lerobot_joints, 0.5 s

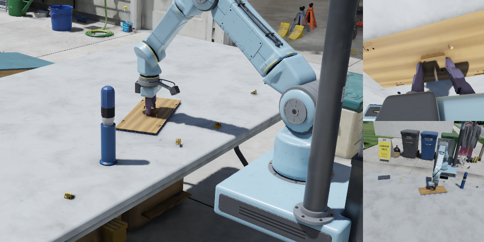R joints 9 50 1 89 -13 48 -42, 633 -80 25, 0 0 -100, 38 -93 0, 39. Torso joints 455. Base. Camera -466 1252 680, 55 -75 -37, -80 -60 4
{"j1.pos": 8.5, "j2.pos": 50.3, "j3.pos": 0.9, "j4.pos": 88.6, "j5.pos": -13.5, "j6.pos": 47.9, "j7.pos": -41.8, "grip.pos": 54, "t1.pos": 455.0, "forward.pos": 0.0, "left.pos": 0.0, "turn_left.pos": 0.0}

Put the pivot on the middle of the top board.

{"j1.pos": 8.6, "j2.pos": 51.2, "j3.pos": 0.9, "j4.pos": 88.4, "j5.pos": -13.3, "j6.pos": 47.2, "j7.pos": -41.6, "grip.pos": 41, "t1.pos": 454.9, "forward.pos": 0.0, "left.pos": 0.0, "turn_left.pos": 0.0}
